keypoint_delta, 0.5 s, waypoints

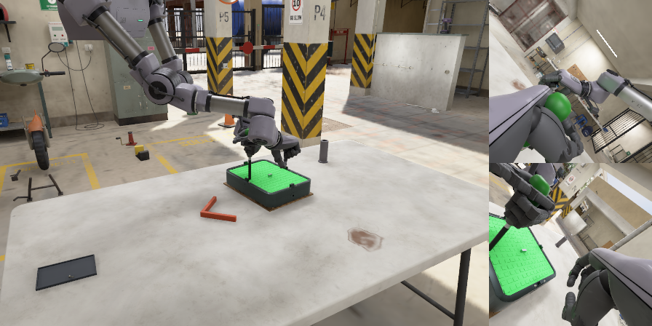R 141 446 1125, 31 94 16, 44 -29 85, 1, tips 15 35 108, 22 58 110, 5 44 74, -11 41 66, -27 38 60. L -12 391 1195, -49 -1 -87, -87 1 49, 0, tips 15 -21 123, 19 -28 114, 5 -43 76, -11 -39 74, -26 -36 72. Base. Camera 641, 0 37 93, 100 1 0

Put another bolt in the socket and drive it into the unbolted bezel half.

R499498500498502496502499504t500501500i500500500m500500500r500500500l500500500 L499496500500501499500501499t505481497i499515487m500500497r500499492l500499487 B500500500
